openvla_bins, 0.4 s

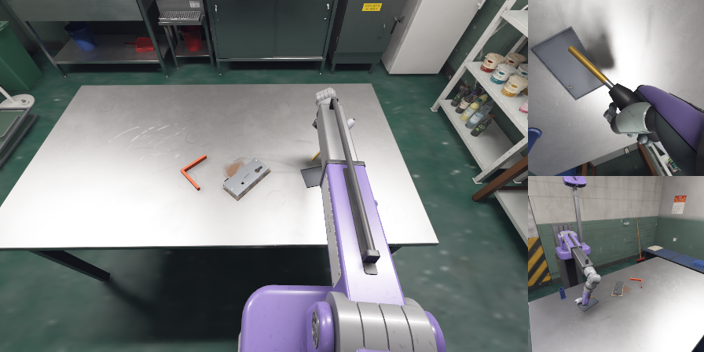R 335 -114 1024, 63 78 2, -7 3 100, 0, tips 36 65 102, 19 31 74, 5 29 74, -8 26 69, -20 27 69. Base. Head 1 55. Camera 894, 0 -57 -82

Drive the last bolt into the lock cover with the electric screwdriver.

158 138 134 93 117 87 0 128 128 128 128 128 128 128 128 128 128 128 128 128 128 128 128 128 128 128 128
